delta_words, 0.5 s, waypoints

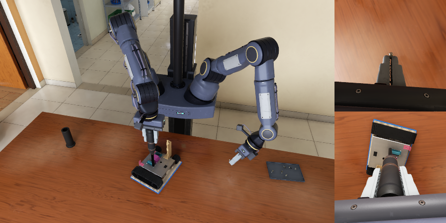R -75 689 687, 1 100 0, -97 0 25, 32. L 284 859 706, -50 86 0, 65 37 66, 2. Base. Camera 915, -1 62 78, 100 1 0

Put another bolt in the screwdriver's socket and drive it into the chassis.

R down 4 cw 1 close 32 L left 76 down 4 away 4 tipaway 22 ccw 35 tipleft 6 close 1 B500499500
